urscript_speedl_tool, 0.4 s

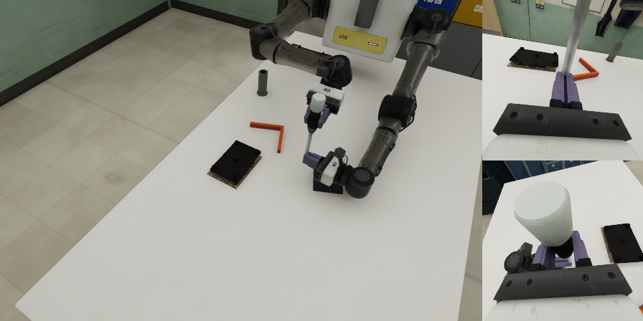R 208 615 709, -47 41 -78, -86 -1 51, 31. L 213 771 703, -81 0 58, 58 0 81, 2. Base. Camera 865, 0 74 67, 100 0 0

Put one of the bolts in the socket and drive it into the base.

speedl(in_tool([0.000, 0.000, 0.000, 0.00, 0.00, 0.00]), a=5) # right
rq_move(254) # right
speedl(in_tool([0.000, 0.000, 0.000, 0.00, 0.00, 0.00]), a=5) # left
rq_move(226) # left
set_base([0.000, 0.000, 0.000])
